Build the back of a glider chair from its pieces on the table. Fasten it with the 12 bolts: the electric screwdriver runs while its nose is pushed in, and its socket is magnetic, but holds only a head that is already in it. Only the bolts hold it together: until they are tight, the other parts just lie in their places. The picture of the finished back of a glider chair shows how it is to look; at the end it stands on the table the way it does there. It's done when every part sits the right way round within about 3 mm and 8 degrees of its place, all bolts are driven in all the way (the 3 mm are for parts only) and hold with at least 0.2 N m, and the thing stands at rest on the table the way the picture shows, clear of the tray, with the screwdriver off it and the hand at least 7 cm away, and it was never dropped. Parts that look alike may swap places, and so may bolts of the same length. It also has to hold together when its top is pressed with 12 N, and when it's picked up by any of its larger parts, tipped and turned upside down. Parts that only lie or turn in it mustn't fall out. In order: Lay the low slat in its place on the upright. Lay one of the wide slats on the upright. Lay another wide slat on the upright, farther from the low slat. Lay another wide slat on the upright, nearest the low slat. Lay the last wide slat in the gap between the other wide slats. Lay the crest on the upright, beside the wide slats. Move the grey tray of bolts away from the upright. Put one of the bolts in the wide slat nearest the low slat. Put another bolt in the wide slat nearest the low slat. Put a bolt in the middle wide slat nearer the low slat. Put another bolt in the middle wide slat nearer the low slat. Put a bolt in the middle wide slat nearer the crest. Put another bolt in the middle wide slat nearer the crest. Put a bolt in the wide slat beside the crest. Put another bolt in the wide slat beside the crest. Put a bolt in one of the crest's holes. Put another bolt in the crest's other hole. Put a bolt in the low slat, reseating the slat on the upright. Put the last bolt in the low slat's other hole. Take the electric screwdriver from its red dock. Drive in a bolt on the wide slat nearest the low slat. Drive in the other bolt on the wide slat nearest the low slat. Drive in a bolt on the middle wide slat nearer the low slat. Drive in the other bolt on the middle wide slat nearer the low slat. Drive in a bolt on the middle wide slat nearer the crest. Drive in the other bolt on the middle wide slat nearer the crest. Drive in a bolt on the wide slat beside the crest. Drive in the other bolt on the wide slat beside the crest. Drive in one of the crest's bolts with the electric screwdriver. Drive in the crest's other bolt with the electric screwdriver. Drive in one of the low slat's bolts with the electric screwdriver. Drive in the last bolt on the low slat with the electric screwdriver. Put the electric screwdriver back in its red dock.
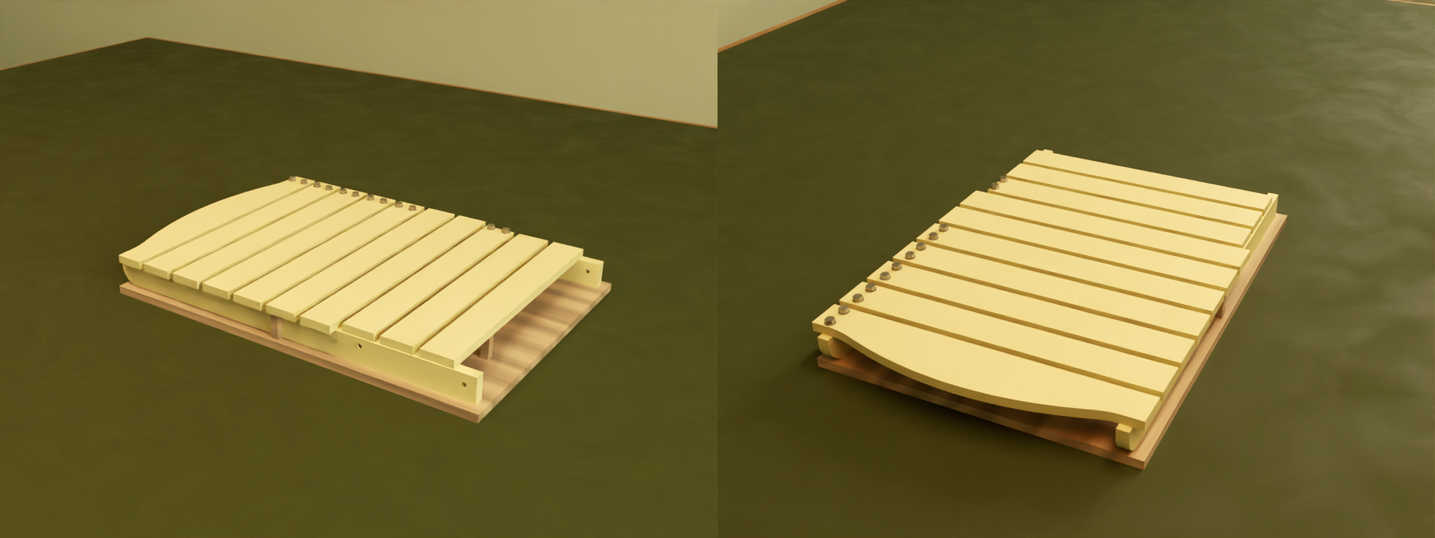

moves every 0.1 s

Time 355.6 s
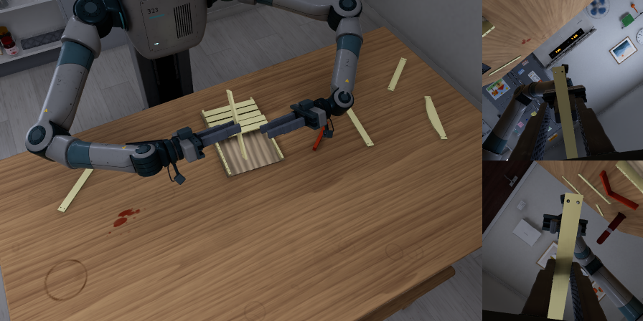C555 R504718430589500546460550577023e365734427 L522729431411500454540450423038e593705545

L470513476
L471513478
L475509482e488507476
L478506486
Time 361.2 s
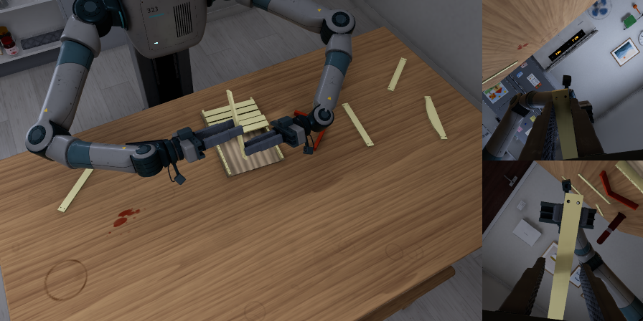C555 R504718430589500546460550577052e365734427 L508735421411501454540450423024e586710532

hold
R499499501
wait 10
R499499501
R495499499
R490499497 L500499502
R481498493 L502499503
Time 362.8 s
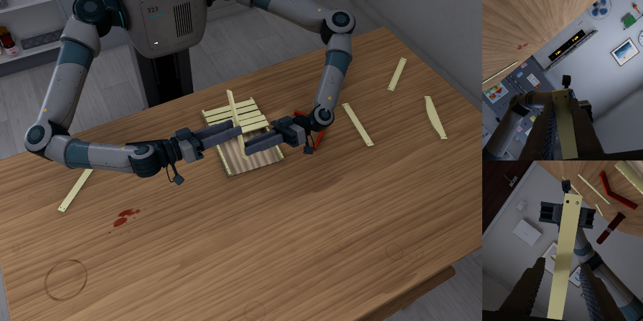C555 R503718429589500546460550577052e364734427 L508735421411501454540450423024e586710532

R474499489 L503498504
R464499483e477497504 L504498504499500499500
R456499479499500501500 L504497505499500498500
R450499480498500505500 L503496506496500495500
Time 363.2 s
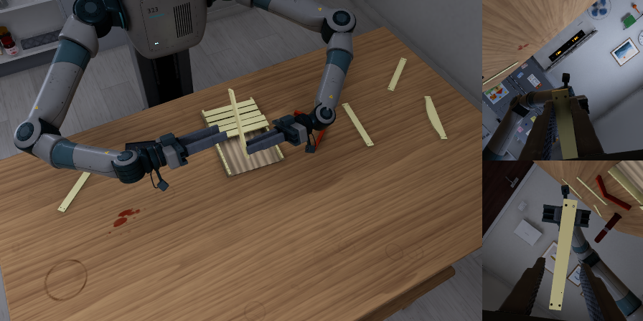C555 R491718423589501546460550577052e355732429 L510734422411501453540449423024e587710533

R447497483496500510500 L501494508494501491500
R445497488493500516500 L498493509490502485500
R443499492491500522500 L496492510487503480500
R440501497489500527500 L493492510484504474500
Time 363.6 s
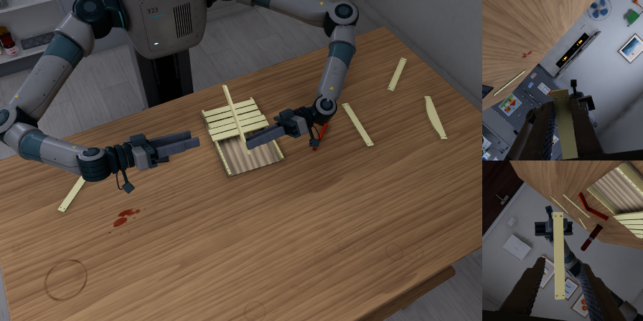C555 R472718418587519545452547574052e341721431 L509732424412510454529436429024e589704535

R438503500488501531500e468446508 L492493511482506471500e500459501
R435505502487502533500 L491494512481508469500
R434508501486502534500 L491496512481509469500
R433511500486502535500 L491499513481511469500
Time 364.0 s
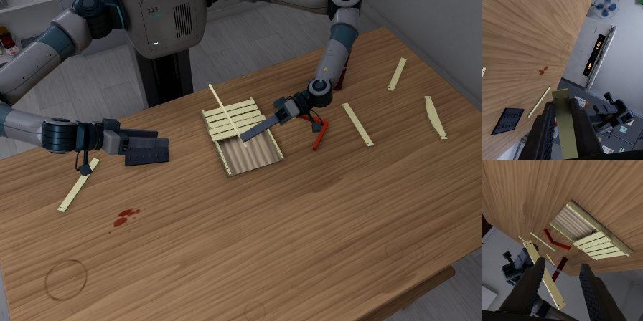C555 R449720418573557537437536568052e329703435 L506731428416532457496416446024e589689536

R434512500485502535500 L492501513482513470500
R434512499485503535500 L492502512482515470500
R433512499485503534500 L492502512483517471500
R434513499485503533500e494480505 L491503512484518471500
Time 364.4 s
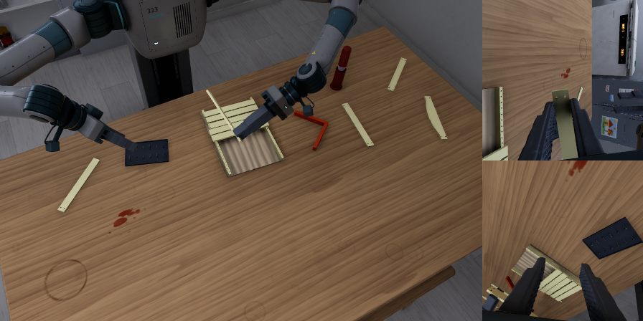C555 R425724417543587522428520566052e324694439 L503731432424553461456415470024e586675535

R436513499485503532500 L492504513486520471500
R445512499487503528500 L492505513487521472500
R455512500489502523500 L493507514488522472500
R468510501492501517500 L494507514489524473500
